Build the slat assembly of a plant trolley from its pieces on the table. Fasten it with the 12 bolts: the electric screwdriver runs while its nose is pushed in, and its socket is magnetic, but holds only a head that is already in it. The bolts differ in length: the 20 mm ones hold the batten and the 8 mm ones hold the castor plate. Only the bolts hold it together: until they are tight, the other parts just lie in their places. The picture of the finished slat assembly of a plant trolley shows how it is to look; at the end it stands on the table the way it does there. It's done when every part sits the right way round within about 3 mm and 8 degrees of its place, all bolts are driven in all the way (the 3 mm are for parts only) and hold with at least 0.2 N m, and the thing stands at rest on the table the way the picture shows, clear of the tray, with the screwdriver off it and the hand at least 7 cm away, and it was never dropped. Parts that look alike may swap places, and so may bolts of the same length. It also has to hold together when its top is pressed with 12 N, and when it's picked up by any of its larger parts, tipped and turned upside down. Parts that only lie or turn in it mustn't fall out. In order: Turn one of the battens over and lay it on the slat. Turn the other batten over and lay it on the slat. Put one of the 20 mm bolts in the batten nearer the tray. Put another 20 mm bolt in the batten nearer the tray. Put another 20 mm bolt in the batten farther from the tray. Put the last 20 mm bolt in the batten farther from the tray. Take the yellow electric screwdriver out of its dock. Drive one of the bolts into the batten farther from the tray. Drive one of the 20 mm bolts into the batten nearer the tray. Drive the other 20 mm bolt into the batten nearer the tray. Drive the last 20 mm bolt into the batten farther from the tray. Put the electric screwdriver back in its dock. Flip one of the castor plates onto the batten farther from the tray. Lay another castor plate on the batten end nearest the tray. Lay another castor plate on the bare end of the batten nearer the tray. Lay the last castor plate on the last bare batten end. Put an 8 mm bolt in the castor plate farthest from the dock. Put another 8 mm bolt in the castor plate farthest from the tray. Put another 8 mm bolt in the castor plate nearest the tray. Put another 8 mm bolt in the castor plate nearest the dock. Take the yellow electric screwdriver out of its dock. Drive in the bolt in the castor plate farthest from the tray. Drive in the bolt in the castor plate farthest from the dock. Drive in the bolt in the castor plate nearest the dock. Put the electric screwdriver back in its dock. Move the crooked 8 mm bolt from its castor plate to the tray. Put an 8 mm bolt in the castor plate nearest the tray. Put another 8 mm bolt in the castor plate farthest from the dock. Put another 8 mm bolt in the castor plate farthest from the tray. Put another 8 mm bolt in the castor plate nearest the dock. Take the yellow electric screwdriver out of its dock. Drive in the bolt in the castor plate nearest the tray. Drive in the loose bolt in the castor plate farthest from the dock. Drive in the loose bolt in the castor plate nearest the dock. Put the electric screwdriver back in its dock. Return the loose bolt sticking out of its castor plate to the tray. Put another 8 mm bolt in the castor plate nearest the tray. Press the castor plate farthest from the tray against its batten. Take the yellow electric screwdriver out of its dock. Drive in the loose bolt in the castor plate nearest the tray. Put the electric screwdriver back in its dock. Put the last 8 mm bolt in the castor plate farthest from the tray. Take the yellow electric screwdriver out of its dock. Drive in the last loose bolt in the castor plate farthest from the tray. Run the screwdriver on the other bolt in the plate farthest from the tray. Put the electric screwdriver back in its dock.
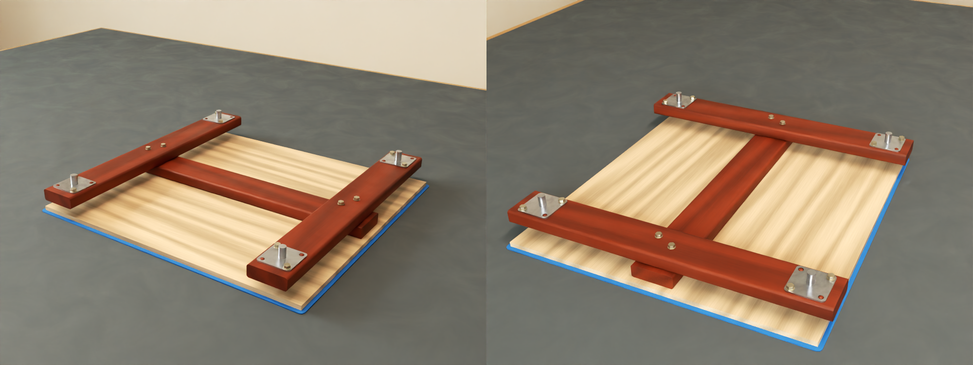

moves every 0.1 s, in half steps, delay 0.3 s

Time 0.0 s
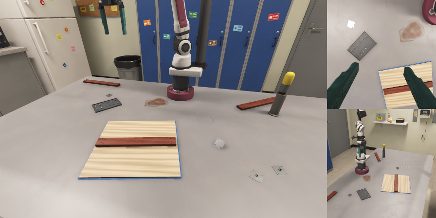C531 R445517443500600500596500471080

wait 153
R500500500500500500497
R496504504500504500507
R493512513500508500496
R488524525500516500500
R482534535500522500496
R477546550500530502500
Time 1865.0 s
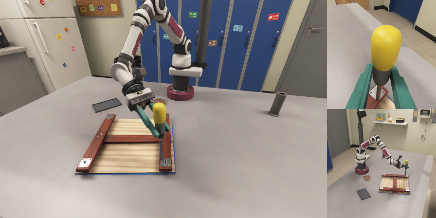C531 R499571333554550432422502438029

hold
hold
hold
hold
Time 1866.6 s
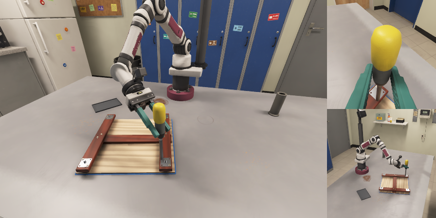C531 R499571333554550432422502438029

R500494500
R500486500
R508478503
R519474511498496500500
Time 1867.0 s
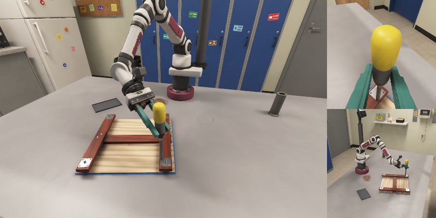C531 R499570333554550433422502438029

R535474518500490500500
R552470527500484500500
R569470537500480500500
R579472547500476498500
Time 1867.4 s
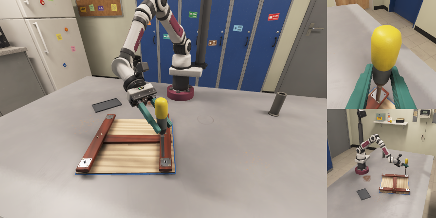C531 R500566334554550433422501437029

R588474552500472498500
R596478554502470498500
R600478553502470498500
R600478553500472498500
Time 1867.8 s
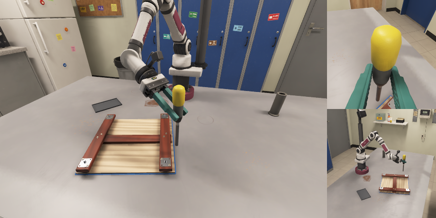C531 R514560341562550440431500428029

R600478553500472498500
R598478555500470500500
R600478557500470500500
R602478559502470498500
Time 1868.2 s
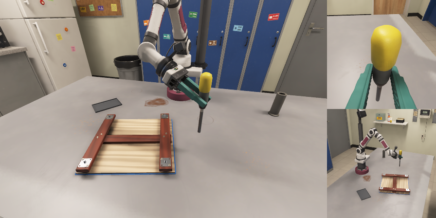C531 R537555354574550455448500414029

R602482559502470498500
R602484557500470498500
R598482557500472498500
R594478558502472498500
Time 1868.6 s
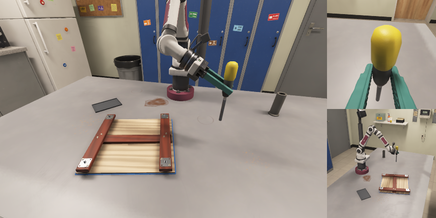C531 R559551365582551472467501405029

R592478558502472498500
R590482556500472498500
R590484556500470498500
R592484558500470498500
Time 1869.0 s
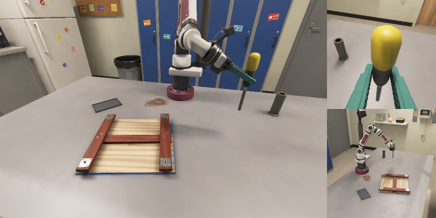C531 R577548376585551487485501401029

R594484558500472498500
R596482560502472498500
R594482562502472498500
R592486560500472498500
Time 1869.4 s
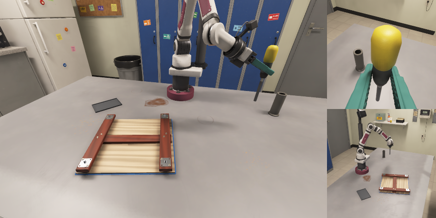C531 R597545388586551505506501400029

R590490556500474498500
R586494552500474498500
R577498547502476496500
R567506540502480498500
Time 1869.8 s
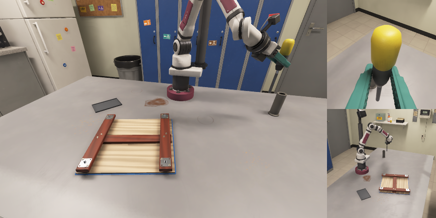C531 R617542400583551523526501403029

R552522530500486498500
R538540523500490498500
R523556514500494498500
R508566503
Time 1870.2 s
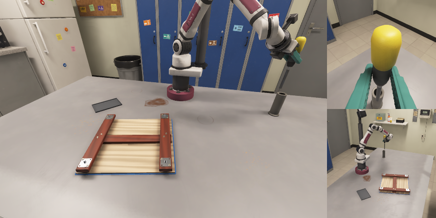C531 R636542411577550539544501410029

R500572500
R496574500
R498570498
R500564498
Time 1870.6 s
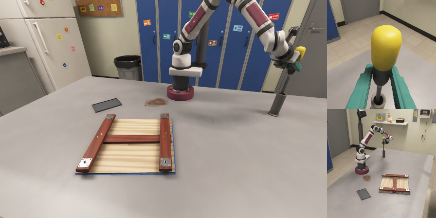C531 R640555413577549541547501412029

R500554498
R502544498
R502530498
R500520498
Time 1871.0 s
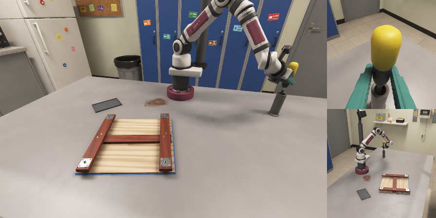C531 R639570413577549541547501412029

R500512498
R502508500
hold
hold
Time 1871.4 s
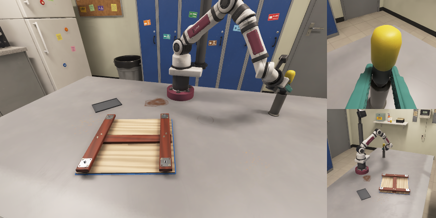C531 R640575413577549541547501412029

hold
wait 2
R500500500500500500521
hold
hold
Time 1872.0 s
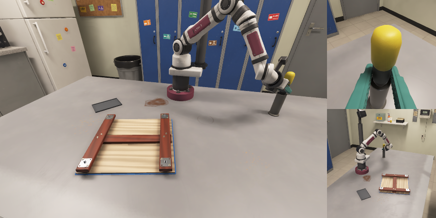C531 R640577413576550541547501412029

hold
hold
R496500498
R489500493
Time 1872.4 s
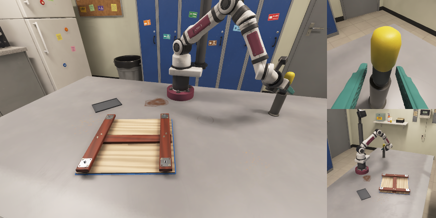C531 R640577413576550541547501412050

R477496486
R462492479
R456490475
R456492473
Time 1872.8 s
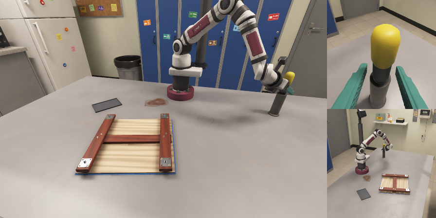C531 R638576412576550541547500412050

R465494480
R475494488
R485496493
hold
